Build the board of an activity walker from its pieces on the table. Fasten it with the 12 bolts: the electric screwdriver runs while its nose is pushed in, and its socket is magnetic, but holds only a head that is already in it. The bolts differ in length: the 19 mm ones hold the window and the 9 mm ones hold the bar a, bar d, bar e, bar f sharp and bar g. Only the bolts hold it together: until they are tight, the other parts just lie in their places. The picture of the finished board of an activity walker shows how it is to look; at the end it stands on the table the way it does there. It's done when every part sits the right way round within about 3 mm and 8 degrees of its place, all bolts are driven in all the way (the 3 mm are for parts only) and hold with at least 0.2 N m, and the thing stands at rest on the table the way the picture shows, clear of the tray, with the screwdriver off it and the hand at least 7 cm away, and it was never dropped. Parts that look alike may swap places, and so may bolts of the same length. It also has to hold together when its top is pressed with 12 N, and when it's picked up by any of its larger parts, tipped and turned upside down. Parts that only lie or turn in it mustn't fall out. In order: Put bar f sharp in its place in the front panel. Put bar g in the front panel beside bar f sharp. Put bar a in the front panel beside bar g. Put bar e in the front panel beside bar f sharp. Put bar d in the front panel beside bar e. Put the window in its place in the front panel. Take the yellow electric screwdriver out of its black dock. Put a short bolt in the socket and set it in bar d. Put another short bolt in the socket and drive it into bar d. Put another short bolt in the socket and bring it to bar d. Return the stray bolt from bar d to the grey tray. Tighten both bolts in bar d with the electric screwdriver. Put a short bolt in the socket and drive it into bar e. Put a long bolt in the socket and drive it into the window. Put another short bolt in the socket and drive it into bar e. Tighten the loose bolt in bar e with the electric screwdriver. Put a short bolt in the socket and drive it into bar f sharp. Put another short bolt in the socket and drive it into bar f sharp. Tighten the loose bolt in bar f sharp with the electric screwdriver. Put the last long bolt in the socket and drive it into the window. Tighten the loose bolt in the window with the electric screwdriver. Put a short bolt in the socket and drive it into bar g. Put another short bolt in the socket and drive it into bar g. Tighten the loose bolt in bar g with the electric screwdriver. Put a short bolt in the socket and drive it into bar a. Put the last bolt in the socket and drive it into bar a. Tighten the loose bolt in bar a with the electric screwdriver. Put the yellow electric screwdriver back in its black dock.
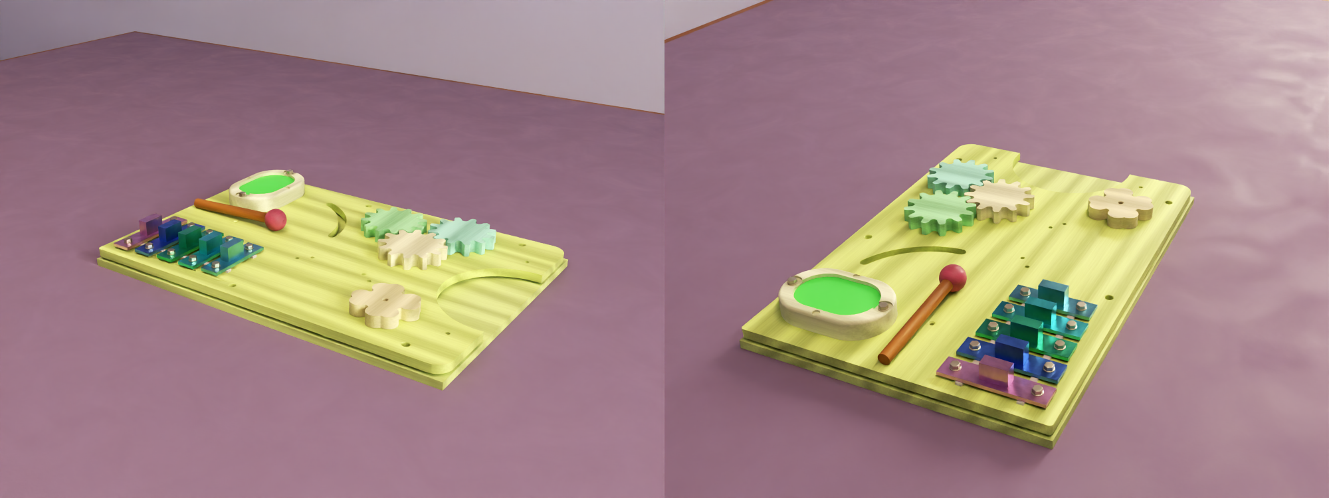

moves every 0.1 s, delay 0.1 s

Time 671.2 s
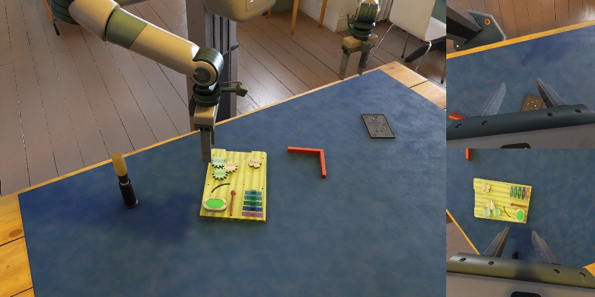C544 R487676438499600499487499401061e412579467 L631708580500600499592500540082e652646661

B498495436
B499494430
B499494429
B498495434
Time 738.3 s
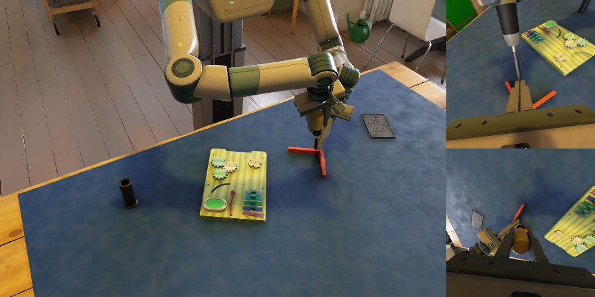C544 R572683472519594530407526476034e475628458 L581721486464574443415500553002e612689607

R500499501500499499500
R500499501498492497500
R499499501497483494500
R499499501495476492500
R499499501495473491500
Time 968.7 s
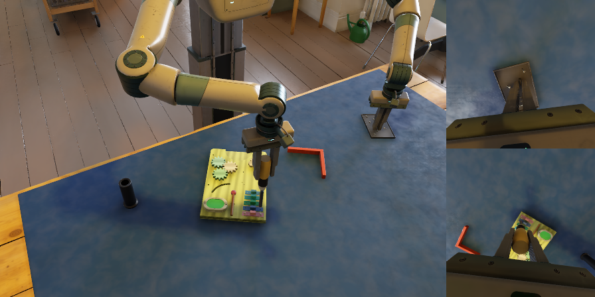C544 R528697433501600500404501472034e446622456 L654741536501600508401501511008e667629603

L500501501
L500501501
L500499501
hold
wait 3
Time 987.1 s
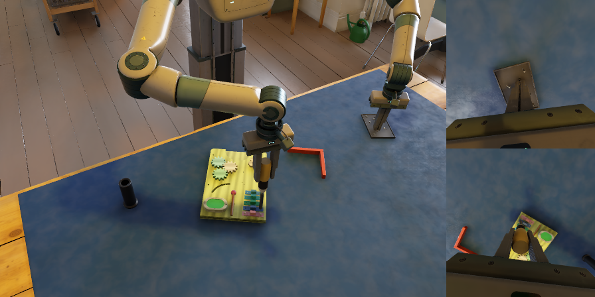C544 R528699433501600500404501472034e446624456 L655741536501600508401500511002e667630603

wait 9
R499499501
R499500500
R500502500
R500503500
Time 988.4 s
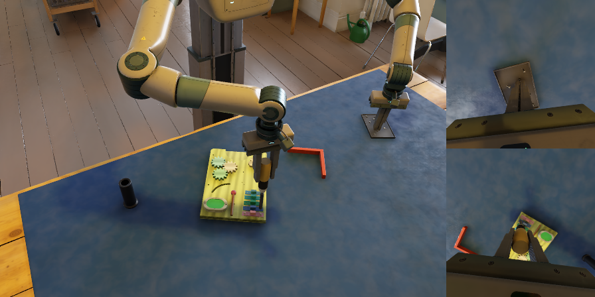C544 R528699433501600500404501472034e446624456 L655741536501600508401500511002e667629603

R500504500
hold
R499503501
R499503501
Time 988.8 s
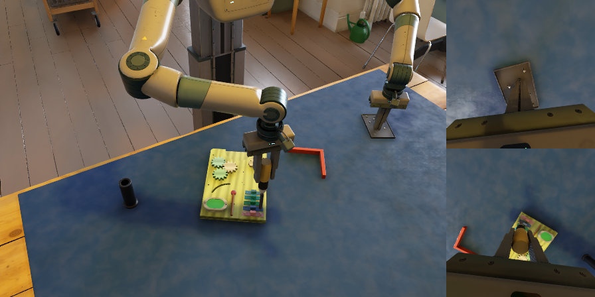C544 R529700433500600500404500472034e447624456 L655741536501600508401500511002e667630603

R499503500
R499503500
hold
R499503501
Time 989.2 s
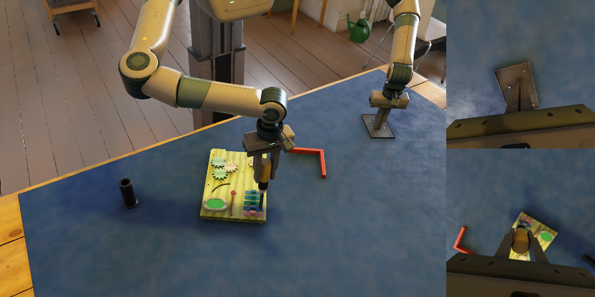C544 R528700433500600500404500472034e447624456 L655741536501600508401500511002e667630603

hold
hold
R499502500
R499499500
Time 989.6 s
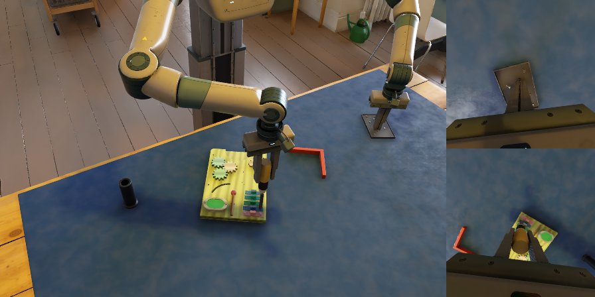C544 R529700433500600500404500472034e447624456 L655741536501600508401500511002e667630603

R499497501
R499497501
R500498501
hold
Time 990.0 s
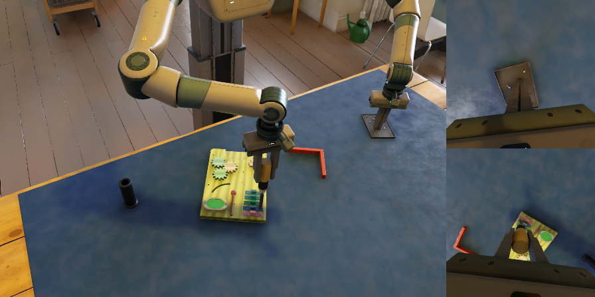C544 R528700433500600500404500472034e447624456 L655741536501600508401500511002e667630603

hold
hold
hold
hold
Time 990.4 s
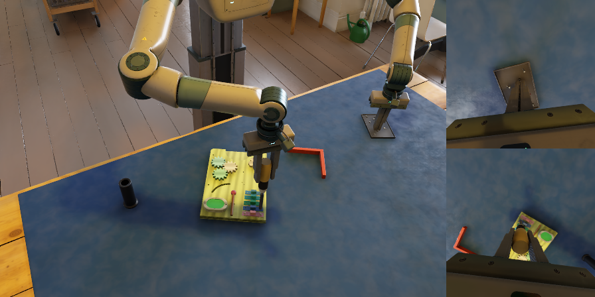C544 R529700433500600500404500472034e447624456 L655741536501600508401500511002e667630603

hold
hold
hold
hold
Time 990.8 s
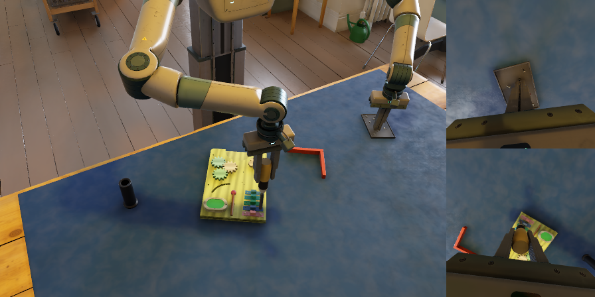C544 R529700433500600500404500472034e447624456 L655741536501600508401500511002e667629603

hold
hold
hold
hold
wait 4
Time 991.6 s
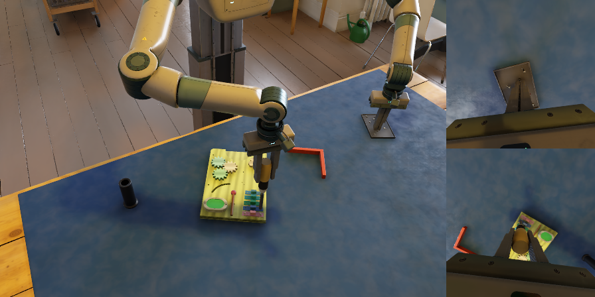C544 R529700433500600500404500472034e447624456 L655741536501600508401500511002e667629603

hold
hold
hold
hold
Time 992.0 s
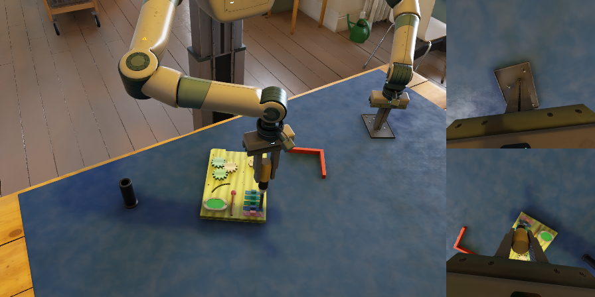C544 R529700433500600500404500472034e447624456 L655741536501600508401500511002e667629603

hold
hold
hold
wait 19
R498499500500500499500
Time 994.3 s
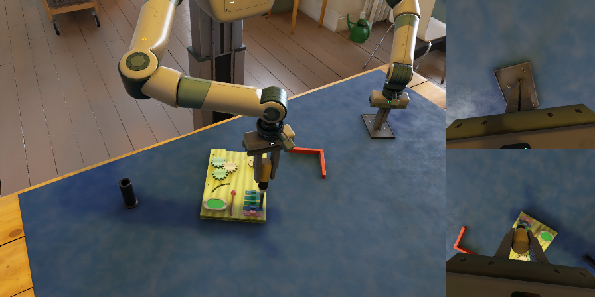C544 R529700433500600500404500472034e447624456 L655741536501600508401500511002e667629603

R497499498501500498500
R495500496503500496500 L499494501
R492501494505500494500 L498488500
R490501491507500492500 L490479496498500500500
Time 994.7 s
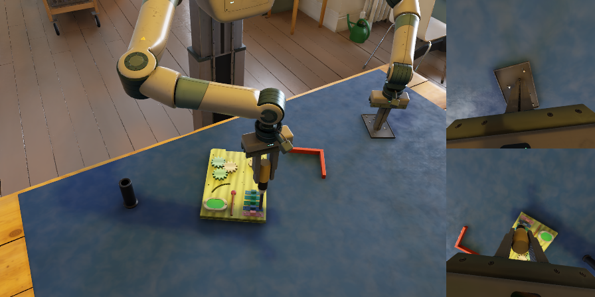C544 R528700432502600503404503472034e446624456 L655740536501600508401500511002e667629603

R488502489508500491500 L478473490495500501500
R487502488509500490500 L462476482490501502500
R487503488510500490500 L448485475487501503500
R488504488510500490500 L439494471485502504500
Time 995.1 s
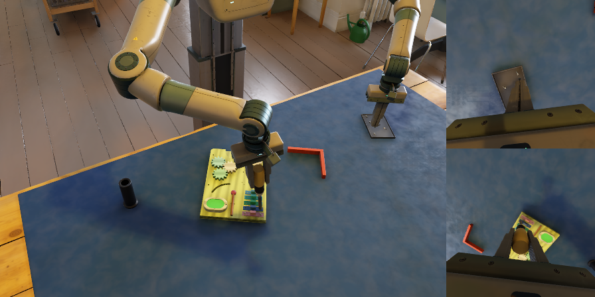C544 R524700429512598513405515473034e440625458 L647733532500600502401500512002e668627605

R488505488510500491500 L435498468484502504500
R489506489510500491500 L433498467483502504500
R489506489510500491500 L432497466482501504500
R490506490509500491500 L431496466482501504500
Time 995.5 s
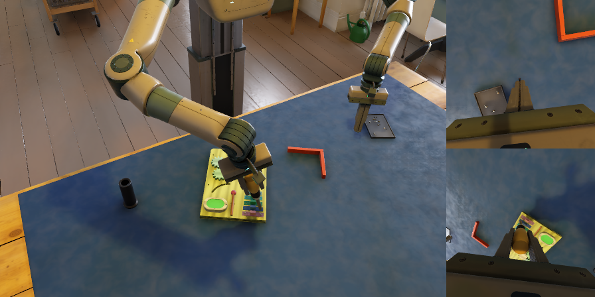C544 R520702424522594525407529475034e438626459 L627732522497599484401499514002e666632603

R491505492508501492500 L431496466482501504500
R493503495506501494500 L431496467482501503500
R496500497 L432495467482501503500
R498495499502500498500 L433495468482501503500
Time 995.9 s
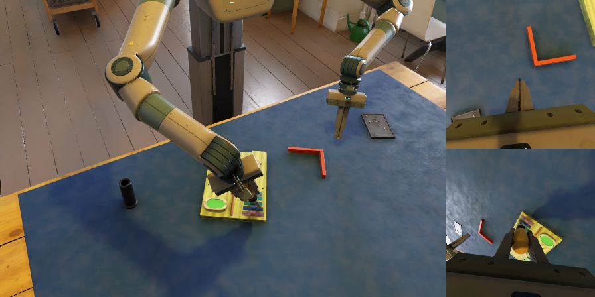C544 R517703421531589533410539479034e438629460 L605731511493594466401498515002e661641599

R499491500 L433496469482502503500
R499486501 L433496469482502503500
R499483502 L433495469482501503500
R503478512500499502500 L433495468482501503500
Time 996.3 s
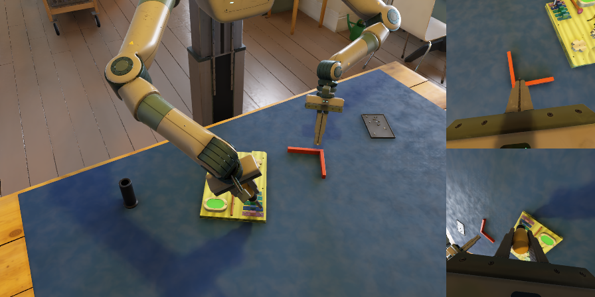C544 R517701421532589534411540479034e438628460 L583730501489585449402498518002e653654593

R508473524500499505500 L434495467483501503500
R513471540500498509500 L435495467482501502500
R517471552500498511500 L435494468482501502500
R519473558500497513500 L435494469482501502500
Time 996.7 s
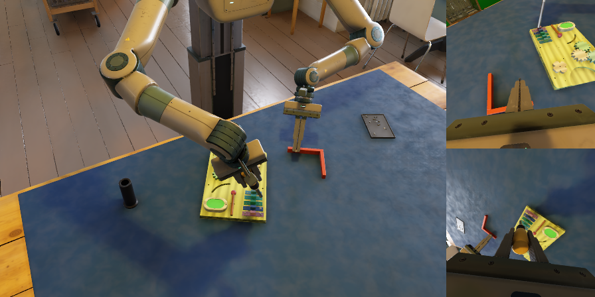C544 R519694429526591534408534478034e436625459 L562729490486574434402498519002e639667588

R519476560500497513500 L436494470482501503500e444538492
R517480555501498512500 L439495471483501503500
R514483547501498509500 L444495473485500502500
R510487534501499506500 L456494477488500501500
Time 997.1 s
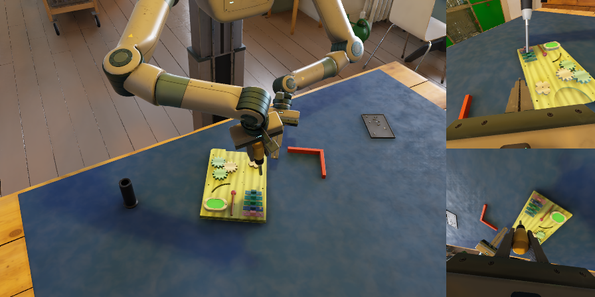C544 R525687447512593534405521476034e438622457 L542728480483559421402499520002e622679585

R505491522 L469492480492500501500
R502494512 L483493486
R501496508 L492494491
L497496495499501500500
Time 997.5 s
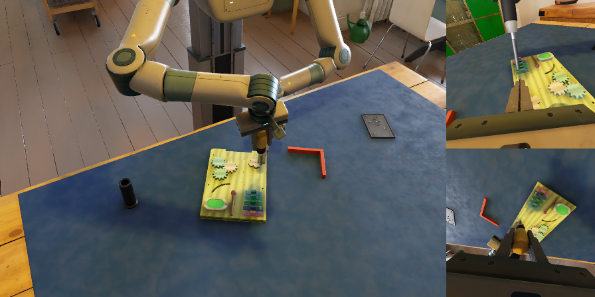C544 R527684453508594534405517475034e441621456 L531726473483552416402500520002e610685582

R500497505 L499497497
hold
R499497504 L499498499
R500497504 L499497499
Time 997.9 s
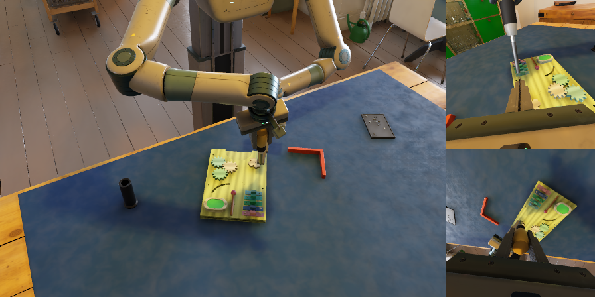C544 R527684454508593535405517475034e441621457 L531725472482552416402500521002e610684581

R500497504 L499497498
R501498504
R501498504 L501498499
hold
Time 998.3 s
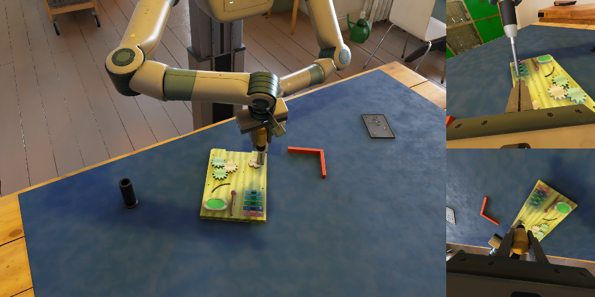C544 R527684455508593535405518475034e440621457 L530724471482552416402500521002e610684580

L501498500
hold
L500498501
hold
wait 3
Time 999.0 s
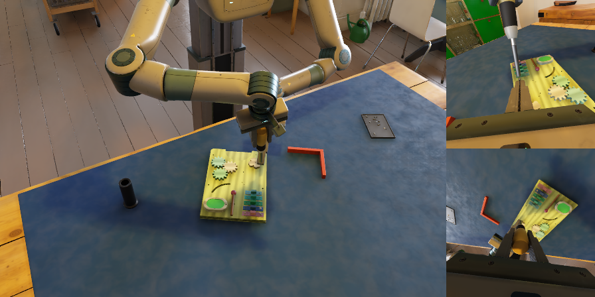C544 R527684456508593535405518475034e440621457 L531724471482552416402500521002e610684579

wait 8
L500497500
L500496499499500500500
L500495499
L501495499
hold
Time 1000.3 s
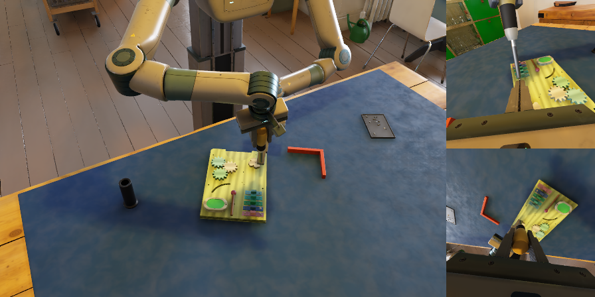C544 R527684456508593535405518475034e440621457 L530723470482551416402500521002e610684579

L500497500
L500497501
hold
hold
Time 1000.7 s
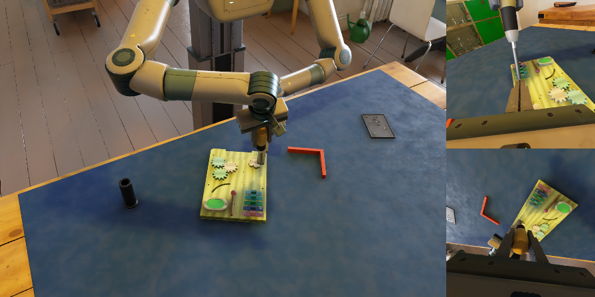C544 R527684456508593535405518475034e440621457 L530722470482551416402500521002e610684579

L499498501
hold
L500498500
hold
L501498502
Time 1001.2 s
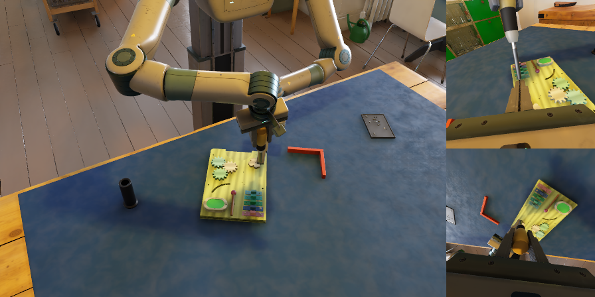C544 R527684456508593535405517475034e441621457 L530722470482551416402500521002e610684578

hold
R500498502 L500498503
L499498501
R500498502499499500500 L499498500
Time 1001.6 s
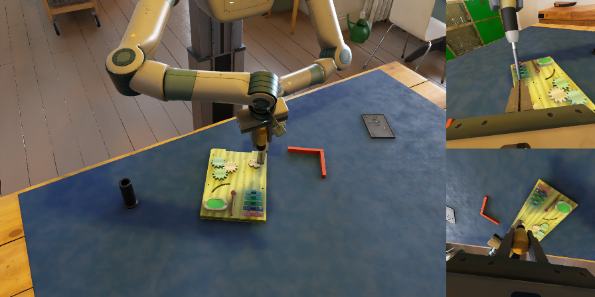C544 R527684456508593535405517475034e440621457 L530722470482551416402500521002e610684578

R500498501499492497500 L500498500
R501499502498483493500
R501499502498476491500 L502498501
R500499502498474490500 L501498502
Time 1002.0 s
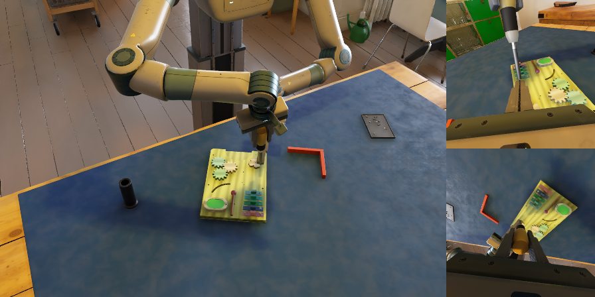C544 R527683456508594534407519468034e440621457 L530722470482551416402500521002e610684578

R500499502498473490500
R500499501498473490500
R500498501497472490500 L500499501
R500498501497472489500
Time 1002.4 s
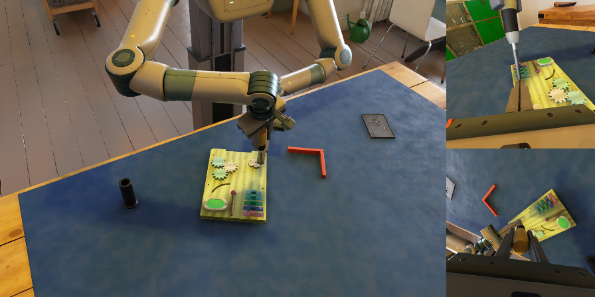C544 R527684456508593535423528442034e440622457 L530722470482551416402500521002e610683578

R500498501497472489500
R501498501497473490500 L501498501
R501498501498473490500 L501498502
R501498502497473490500 L500498502
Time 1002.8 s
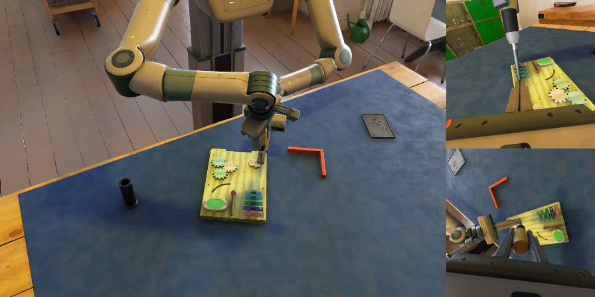C544 R527684455508594534449534421034e440622457 L530722470482551416402500521002e610683578

R501498502497473489500
R500498501497472490500
R500498501498473489500
R501499501498474490500 L501499501
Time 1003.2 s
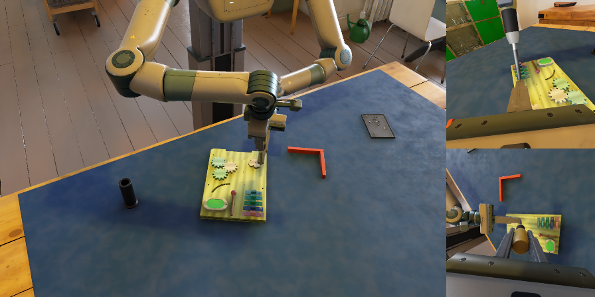C544 R527683456508594534479535409034e440623457 L530722470482551416402500521000e610683578

R501499501498481493500 L501499501
hold
R501498502
hold
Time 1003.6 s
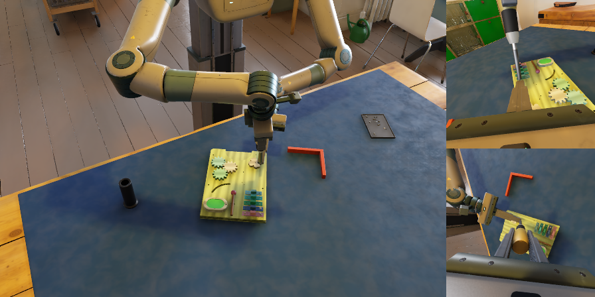C544 R527684455508594534504534406034e440623457 L530722470482551416402500521000e610683578

hold
hold
R500498501500500500500
hold
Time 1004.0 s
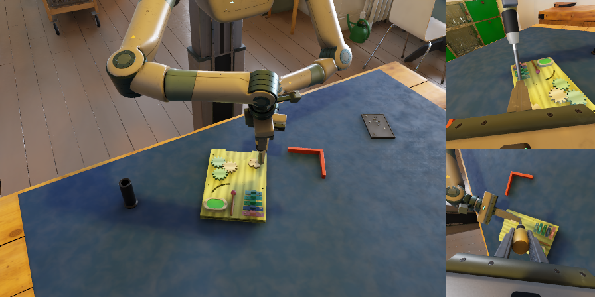C544 R527684455508594533505533406034e440623457 L531722470482551416402500521000e610683578

hold
hold
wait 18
L501499502500500500514
L501499502500500500509
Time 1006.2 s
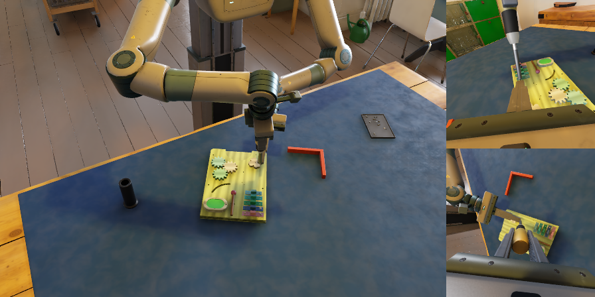C544 R527684455508594533505533406034e440623457 L531722470482551416402500521000e610683578

hold
L500498501
hold
L501498505
L503499511
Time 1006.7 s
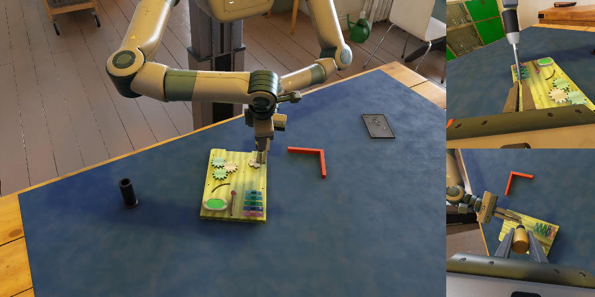C544 R527684455508594534505533406034e440623457 L531721470482551416402500521008e610683578

R499496500 L511499519502496505500
R497492499499500500500 L521499526505491511500
R491491494496500501500 L531500528508485518500
R483492488493500501500 L537502528510481523500
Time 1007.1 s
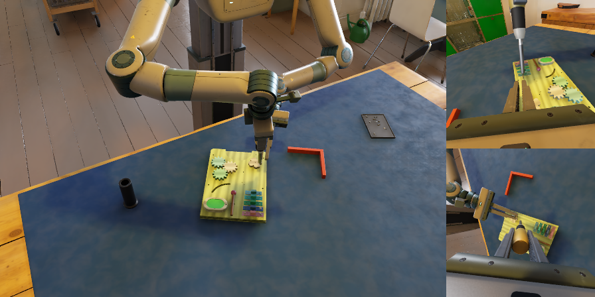C544 R527683455508594533505533406034e440623457 L535721476483553417401493515008e612684583

R474496482490500502500 L541502524511478525500
R466499477488500502500 L542502521511476526500
R462501475486500503500 L543502520511475526500
R460502475486500503500 L544501519511474526500
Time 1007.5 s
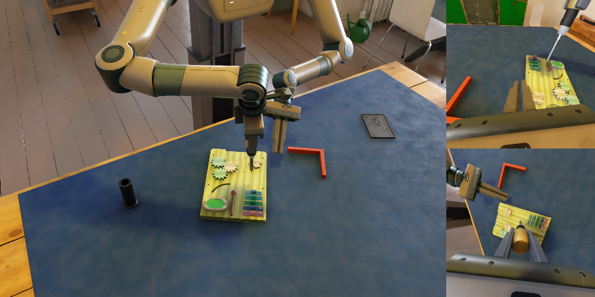C544 R518682449506597522505522403034e434620458 L548722483487559420407466490008e616685595

R462504476486500503500 L544500519511474525500
R464506476486500503500 L544500520510474525500
R470510480488500503500 L544501520510473524500
R477515485491500502500 L544502519509472524500e499502529
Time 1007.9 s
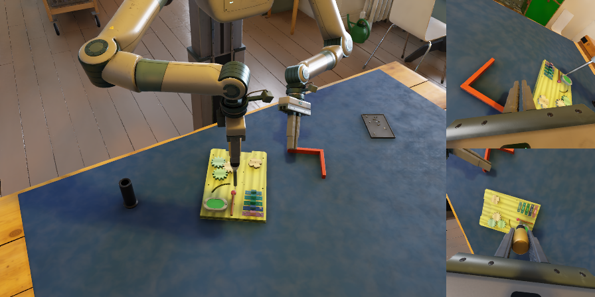C544 R506684440503600507504506400034e424617460 L562723489492566425427445460008e619685605

R486516491 L544502519509471523500
R492515496497500501500 L543503519508471523500
R497509499 L542503519508470522500
R499505501 L542503519507470522500
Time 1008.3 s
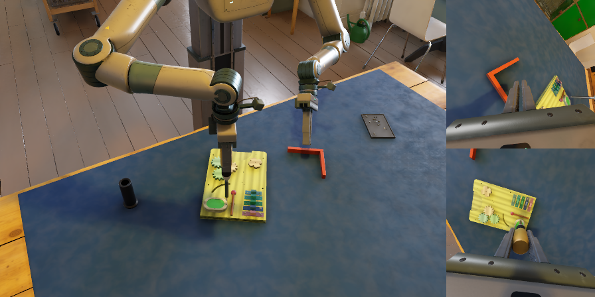C544 R501690437501600500504500400034e419618462 L576724495496572430461435435008e619686615

R500502502 L542502519507469521500
R500500502 L542503520506469521500
L542503520506469520500
L543503520506468519500e489504516
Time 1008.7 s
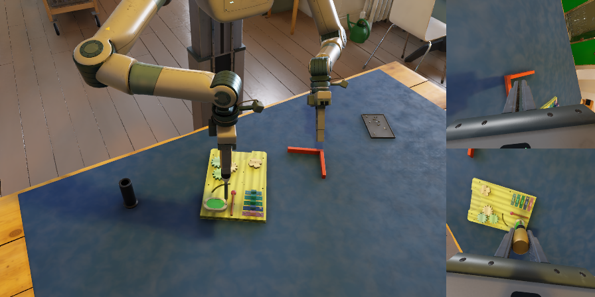C544 R501691437501600500504500400034e419619463 L589725500501577436501436423008e618686622

L543502520506468519500
L543502519505467518500
L542502519505467518500
L542503520504466517500
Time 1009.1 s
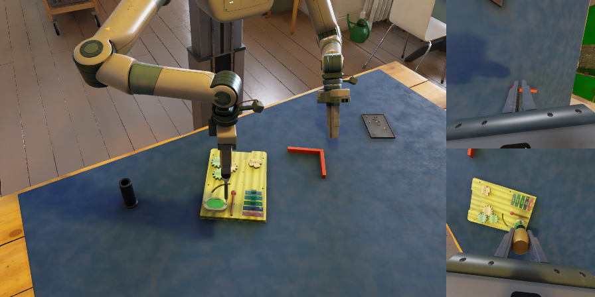C544 R501691437501600500504500400034e419619463 L603726506506581442542445427008e615687627

L543502520504466516500e483507504
L543502521503465516500
L543501521503465515500
L543501521502465515500
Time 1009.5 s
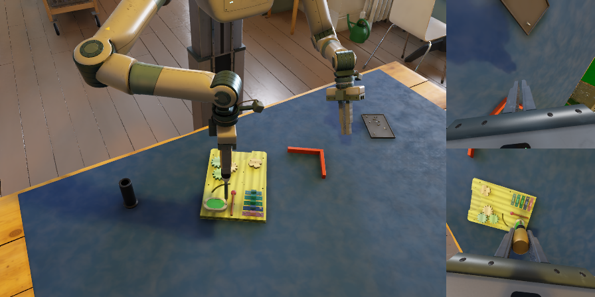C544 R501691437501600500504500400034e419619463 L617727512510585449575459448008e610689630

L542502521502465514500
L542502520502465513500
L542502520502464512500
L542501519501464512500e484509484
